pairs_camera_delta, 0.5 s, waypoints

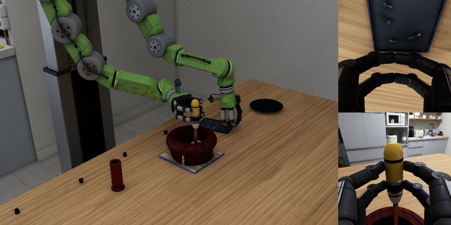R 91 2 1551, 44 36 -82, -90 23 -38, 22, tips 18 -20 145, 18 18 145, -18 19 145, -18 -19 145. L 271 54 1834, 21 91 35, 46 -41 79, 0, tips 18 5 130, 18 -6 130, -18 -6 130, -18 6 130. Base. Camera 883, -4 -90 -43

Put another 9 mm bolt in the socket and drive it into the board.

R: position x=-2 y=-2 z=-1 rotation rx=+0.7 ry=+0.0 rz=+0.2 grip=-14 thumb thumb_x=+0 thumb_y=+27 thumb_z=-13 index index_x=-1 index_y=-40 index_z=-25 middle middle_x=-1 middle_y=-40 middle_z=-24 ring ring_x=-1 ring_y=+40 ring_z=-23 | L: position x=+0 y=+0 z=+0 thumb thumb_x=+0 thumb_y=-8 thumb_z=-5 index index_x=+0 index_y=+12 index_z=-8 middle middle_x=+0 middle_y=+14 middle_z=-9 ring ring_x=+0 ring_y=-14 ring_z=-9 | base forward=+0 left=+0 turn_left=+0.0
